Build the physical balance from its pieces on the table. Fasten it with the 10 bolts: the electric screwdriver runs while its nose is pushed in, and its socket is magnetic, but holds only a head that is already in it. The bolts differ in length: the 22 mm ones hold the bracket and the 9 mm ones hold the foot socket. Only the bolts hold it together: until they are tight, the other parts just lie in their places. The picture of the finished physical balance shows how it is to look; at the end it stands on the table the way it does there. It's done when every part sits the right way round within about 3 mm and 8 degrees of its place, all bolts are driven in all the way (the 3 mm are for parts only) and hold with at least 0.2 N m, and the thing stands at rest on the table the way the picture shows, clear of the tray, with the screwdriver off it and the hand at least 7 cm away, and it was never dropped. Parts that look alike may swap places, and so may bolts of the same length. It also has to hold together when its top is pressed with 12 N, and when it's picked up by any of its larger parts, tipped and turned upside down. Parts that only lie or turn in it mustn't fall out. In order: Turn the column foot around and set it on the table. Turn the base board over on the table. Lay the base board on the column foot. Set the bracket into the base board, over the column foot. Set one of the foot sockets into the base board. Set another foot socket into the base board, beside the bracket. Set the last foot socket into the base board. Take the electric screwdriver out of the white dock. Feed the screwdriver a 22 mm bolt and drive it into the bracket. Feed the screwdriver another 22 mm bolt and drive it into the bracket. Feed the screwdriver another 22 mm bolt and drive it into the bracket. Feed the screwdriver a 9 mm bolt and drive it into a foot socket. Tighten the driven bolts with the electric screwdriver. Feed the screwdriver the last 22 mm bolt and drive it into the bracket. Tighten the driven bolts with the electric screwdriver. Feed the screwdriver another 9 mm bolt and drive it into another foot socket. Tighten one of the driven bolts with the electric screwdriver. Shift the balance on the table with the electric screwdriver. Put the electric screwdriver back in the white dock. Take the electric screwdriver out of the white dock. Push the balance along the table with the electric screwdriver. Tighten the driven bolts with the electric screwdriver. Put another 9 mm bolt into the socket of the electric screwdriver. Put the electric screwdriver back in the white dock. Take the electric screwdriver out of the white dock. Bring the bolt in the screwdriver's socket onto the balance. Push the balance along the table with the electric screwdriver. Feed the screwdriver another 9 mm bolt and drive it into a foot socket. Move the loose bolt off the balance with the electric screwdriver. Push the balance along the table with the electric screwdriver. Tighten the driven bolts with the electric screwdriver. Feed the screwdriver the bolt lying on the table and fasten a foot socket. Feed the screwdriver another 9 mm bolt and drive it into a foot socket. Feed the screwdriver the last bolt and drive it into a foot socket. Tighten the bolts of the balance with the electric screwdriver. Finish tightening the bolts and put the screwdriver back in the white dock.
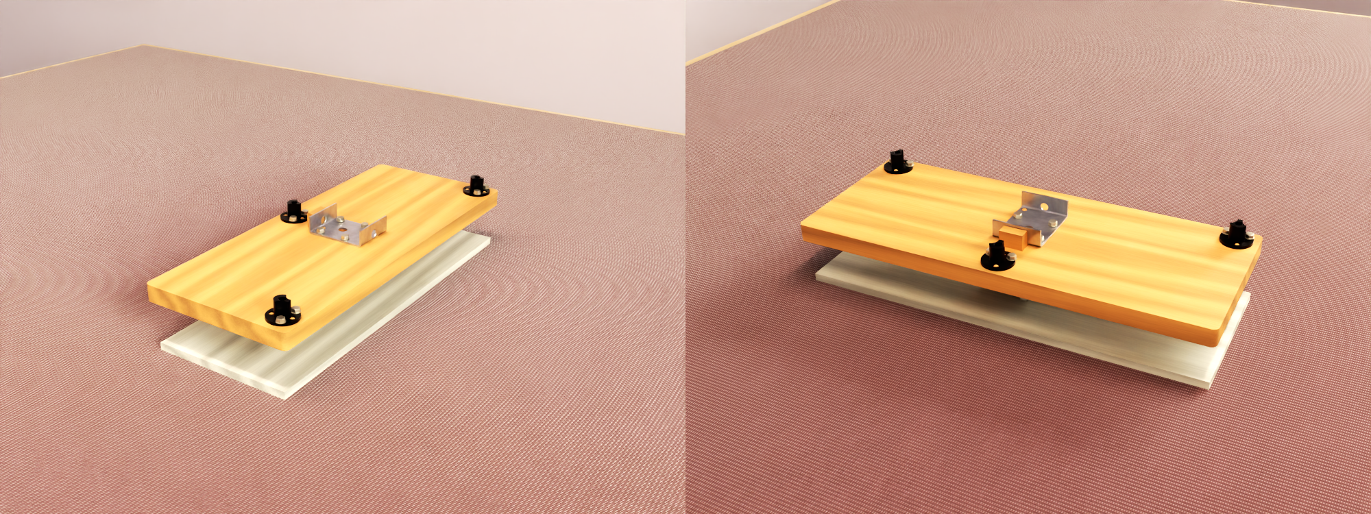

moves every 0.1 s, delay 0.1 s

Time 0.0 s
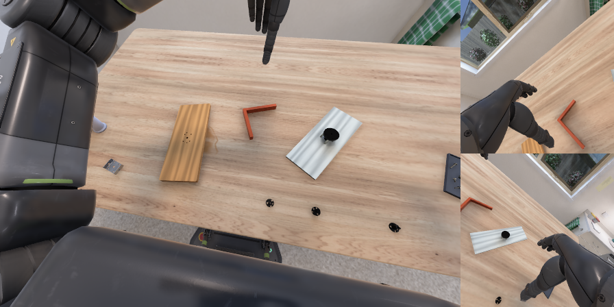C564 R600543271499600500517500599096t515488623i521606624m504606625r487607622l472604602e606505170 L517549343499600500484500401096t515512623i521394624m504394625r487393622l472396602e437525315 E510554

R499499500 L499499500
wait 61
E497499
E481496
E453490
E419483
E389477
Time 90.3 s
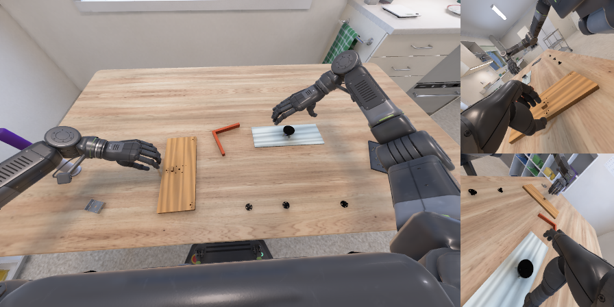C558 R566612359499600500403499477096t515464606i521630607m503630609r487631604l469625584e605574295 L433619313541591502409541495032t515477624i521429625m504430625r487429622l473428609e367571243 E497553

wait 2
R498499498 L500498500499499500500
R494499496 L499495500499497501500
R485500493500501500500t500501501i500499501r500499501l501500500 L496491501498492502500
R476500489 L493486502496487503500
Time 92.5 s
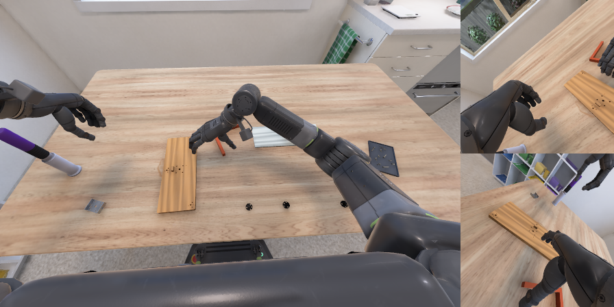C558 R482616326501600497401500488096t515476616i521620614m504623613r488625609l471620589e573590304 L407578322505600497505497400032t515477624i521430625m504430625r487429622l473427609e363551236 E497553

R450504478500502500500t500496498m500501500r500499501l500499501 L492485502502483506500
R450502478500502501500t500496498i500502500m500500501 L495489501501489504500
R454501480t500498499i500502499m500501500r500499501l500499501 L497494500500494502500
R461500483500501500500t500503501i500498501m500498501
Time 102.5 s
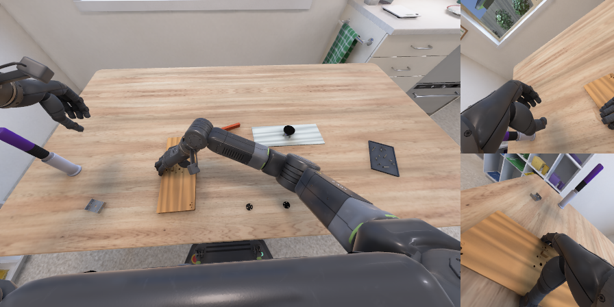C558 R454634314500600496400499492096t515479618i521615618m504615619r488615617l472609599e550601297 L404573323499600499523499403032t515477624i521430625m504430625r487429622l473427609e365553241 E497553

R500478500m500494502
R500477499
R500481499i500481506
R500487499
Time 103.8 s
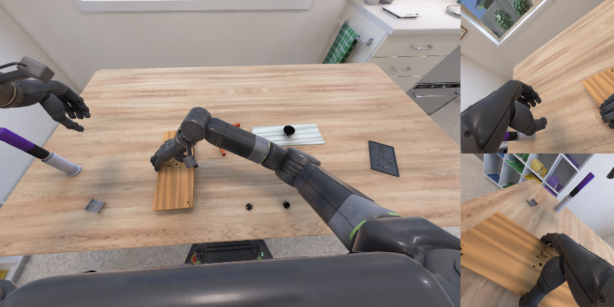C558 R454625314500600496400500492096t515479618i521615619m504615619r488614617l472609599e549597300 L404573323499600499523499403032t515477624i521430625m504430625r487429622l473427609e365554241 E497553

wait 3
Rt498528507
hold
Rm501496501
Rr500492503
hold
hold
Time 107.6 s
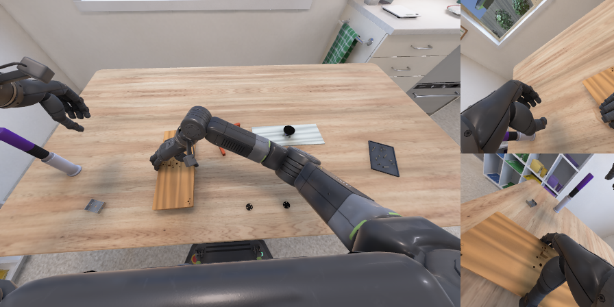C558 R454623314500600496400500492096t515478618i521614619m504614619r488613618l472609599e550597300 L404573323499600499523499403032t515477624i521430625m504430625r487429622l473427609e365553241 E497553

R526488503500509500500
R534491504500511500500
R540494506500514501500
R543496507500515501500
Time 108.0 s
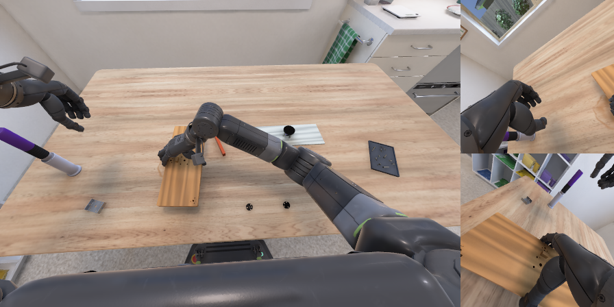C558 R463619316499600496400500503096t515478618i521614619m504615619r488613618l472609599e558597300 L404573323499600499523499403032t515477624i521430625m504430625r487429622l473427609e365554241 E497553

R545497507500516500500
R546498507500516500500
R545499506499516500500r500490503
R545500505499516500500t499528507
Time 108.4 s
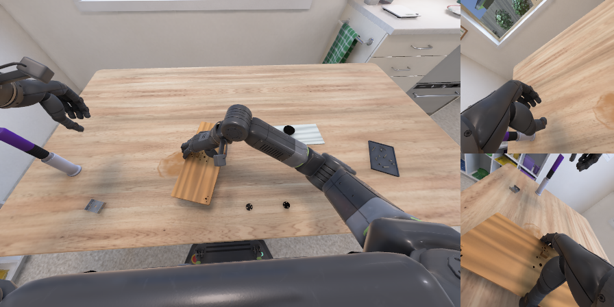C558 R481619319497600497403498526096t515478618i521614619m504615619r488613618l472609599e575600295 L404573323499600499523499403032t515477624i521430625m504430625r487429622l473427609e364553241 E497553

R545499505500516500500
R547499505500516500500
R548498505500516500500
R548498506500516500500
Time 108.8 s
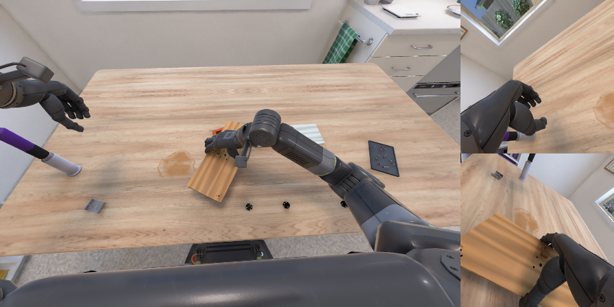C558 R501619322496600497413498549096t515478618i521614619m504614619r488613618l472609599e594600285 L404573323499600499523499403032t515477624i521430625m504430625r487429622l473427609e364553241 E497553

R546498506500516500500
R546498507500516501500
R546498507500516501500
R547499507499516500500i499481505
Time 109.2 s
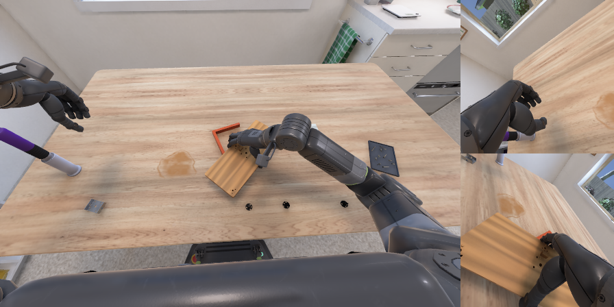C558 R517619324494600498424497565096t515478618i521614619m504614619r488613618l472609599e605598278 L403573323499600499523499403032t515477624i521430625m504430625r487429622l473427609e364553241 E497553

R546499506499516500500
R545498506499516500500
R544499506500516501500r501491503
R545500506500516501500
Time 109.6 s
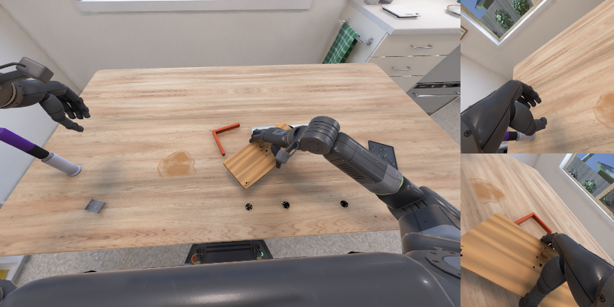C558 R535619327493600499441497581096t515478618i520614619m504614619r487613618l472609599e617593267 L403573323499600499523499403032t515477624i521430625m504430625r487429622l473427609e364553241 E497553

R546501506499516500500
R546500507499516500500r501490503
R546499507499517500500
R546498507500516500500
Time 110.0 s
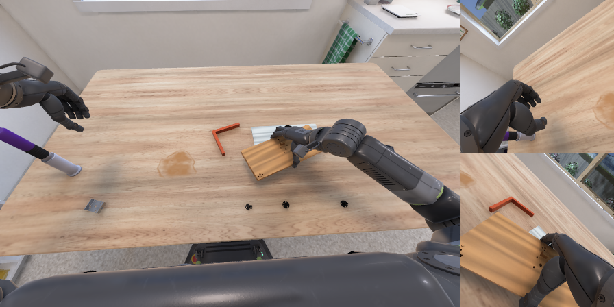C558 R556620330492600500464497593096t515478618i520614619m504614619r488613618l472609599e628582255 L403573323499600499523500403032t515477624i521430625m504430625r487429622l473427609e364553241 E497553

R545497508500516500500
R542498507500515501500m500498500
R536498505499513501500
R528497504499510500500
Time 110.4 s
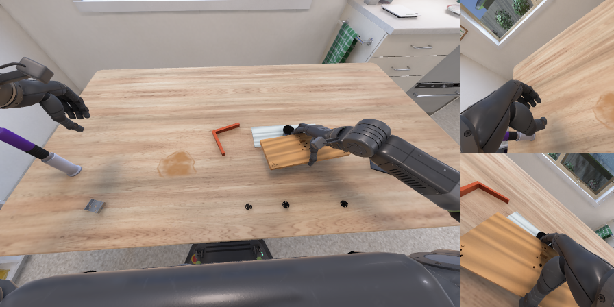C558 R573620333491600501485497599096t515478618i520614619m504614618r488613618l472609599e634571248 L403573323499600499523500403032t515477624i521430625m504430625r487429622l473427609e364553241 E497553

R519497503500507500500
R511498501
R505498500500501500500i500482505
hold
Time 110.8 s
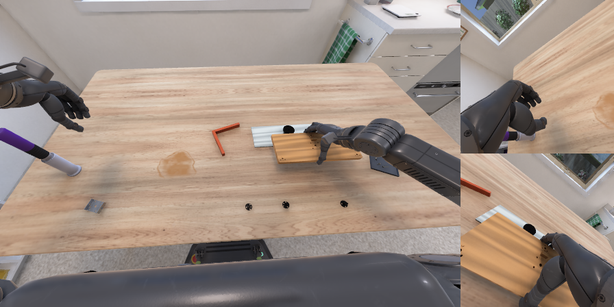C558 R580619334490600502493498600096t515478618i520614619m504614618r488613618l472609599e635566246 L403573323499600499523500403032t515477624i521430625m504430625r487429622l473427609e364553241 E497553

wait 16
Rt500527507
hold
hold
hold
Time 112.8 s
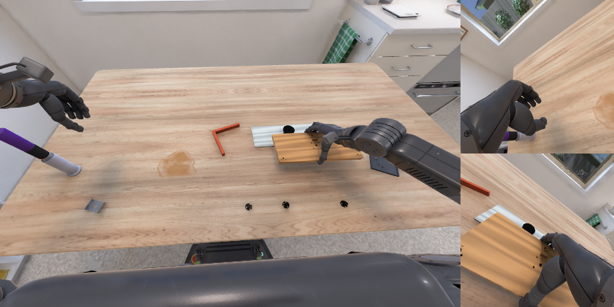C558 R580619334491600501493498600096t515478618i521614619m504614618r488613618l472609599e635567246 L403573323499600499523500403032t515477624i521430625m504430625r487429622l473427609e364553241 E497553

hold
R498499502
R496499506t499527507
R492500513500501500500
R489500519
R485500523
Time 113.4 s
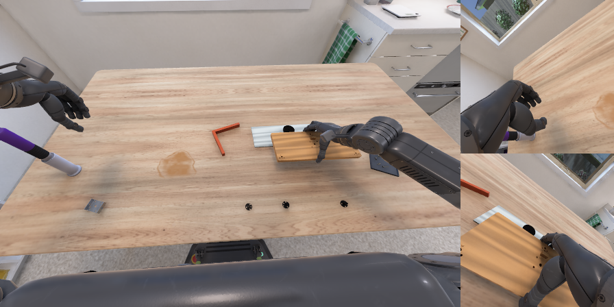C559 R580623334490600502495498600096t515478618i521614619m504614618r488613618l472609599e633579247 L405576321499600499523500403032t515477624i521430625m504430625r487429622l473427609e364557239 E497553

R484500526t498527507
R482500527
R482500526500500499500
R482500525
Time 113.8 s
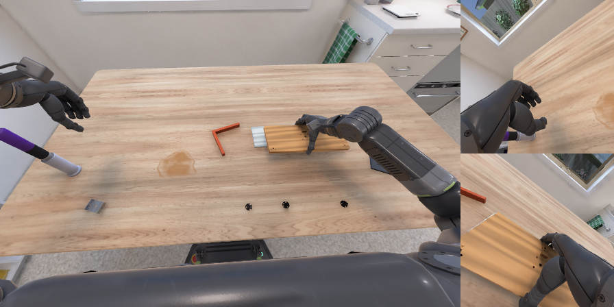C558 R572620348490600501494498600096t515478618i521614619m504614618r488613618l472609599e623586262 L403573323499600499523500403032t515477624i521430625m504430625r487429622l473427609e364553241 E497553

R482500525
R484501523
R486503520
R491505513
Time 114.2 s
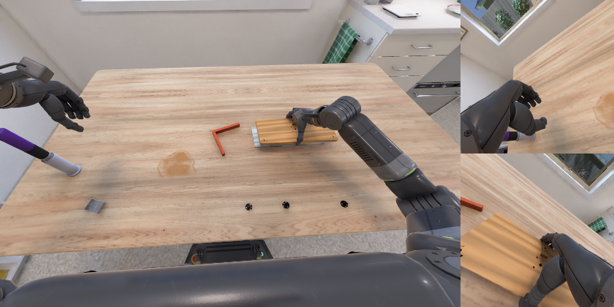C558 R566621356491600501494499600096t515478618i521614619m504614618r488613618l472609599e617591269 L403573323499600499523500403032t515477624i521430625m504430625r487429622l473427609e364553241 E497553

R496505507
R499504502
R500503500
R500502499
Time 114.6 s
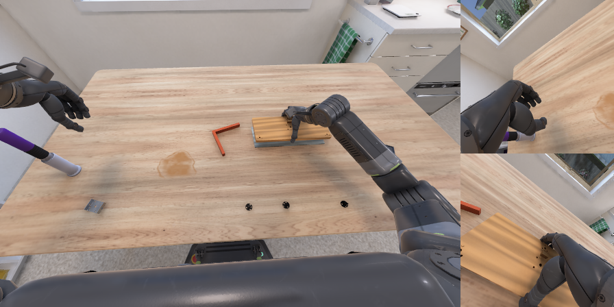C558 R563624360491600501494498600096t515478618i521614619m504614618r488613618l472609599e613593272 L404573323499600499523499403032t515477624i521430625m504430625r487429622l473427609e364553241 E497553

hold
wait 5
Rr501489504
R500499501
R501499502
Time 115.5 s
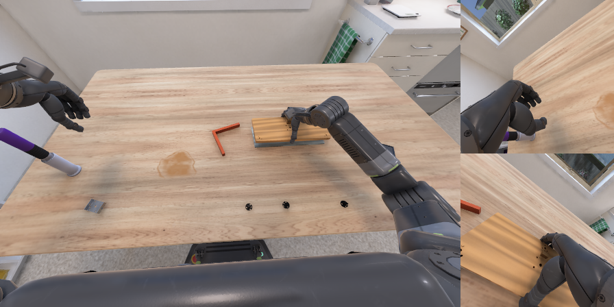C558 R563625360491600501494498600096t515478618i521614619m504614618r488613618l472609599e613593272 L403573323499600499523499403032t515477624i521430625m504430625r487429622l473427609e364553241 E497553

R500499501t499526506i500484505m500492504r500490503l500498501
R499500500t501533506i499486504m500493503r499496501
R499501499t501534506i499485505m500493503r500494502
R500504498t502534505i499483505m500493502r500495502l500499501
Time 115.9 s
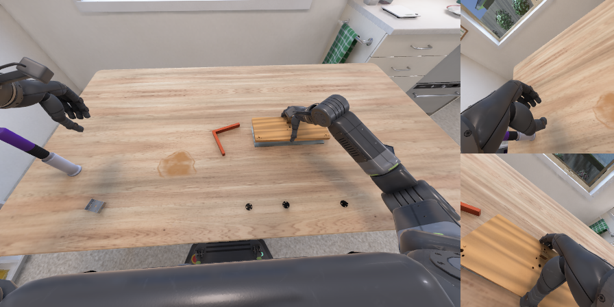C559 R565627358491600502494498600096t514482619i521611621m504611621r488610620l472607600e614597269 L405576321499600499523500403032t515477624i521430625m504430625r487429622l473427609e365557239 E497553

R502505498
R503508498t501531504i500484504l500498501
Ri500483504m500491502
R504507499
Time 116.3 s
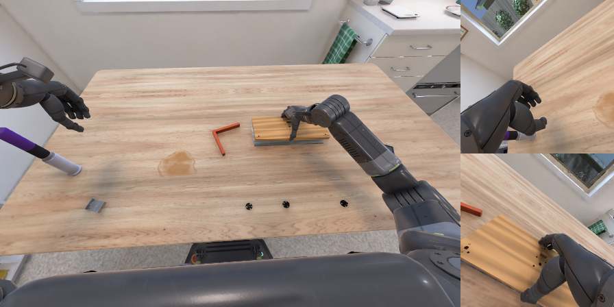C559 R564626358491600503494496600096t515487622i521609622m504612621r488611620l472605601e615596269 L405577321499600499523500403032t515477624i521430625m504430625r487429622l473427609e365557240 E497553

R505507499
R505508500t500530503i499480505m500489503r500494502l500499501
Rt499531503i499483504
R504509502r500493502
